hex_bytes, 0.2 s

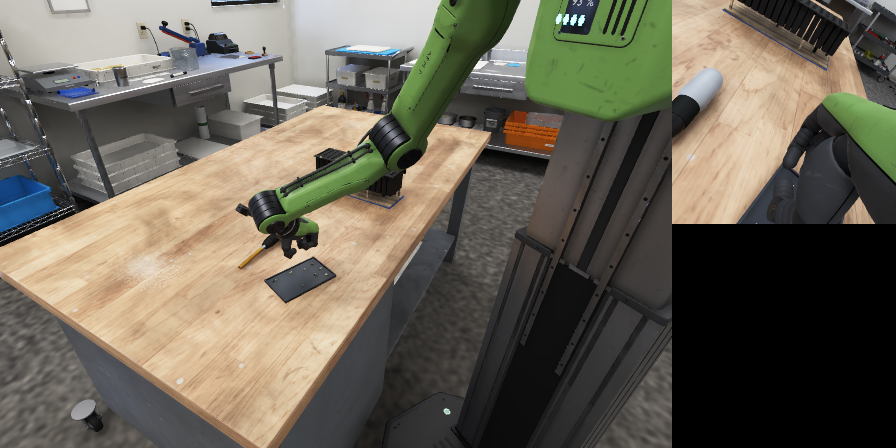R -97 558 742, -7 99 12, 59 -5 81, 2, tips 17 34 106, 18 60 107, 6 43 72, -10 40 65. Base. Camera 606, 0 54 84, 100 0 0

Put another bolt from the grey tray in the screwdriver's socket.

6406CD84277E73B91EF6D800800800800800800800800800800800800800800800
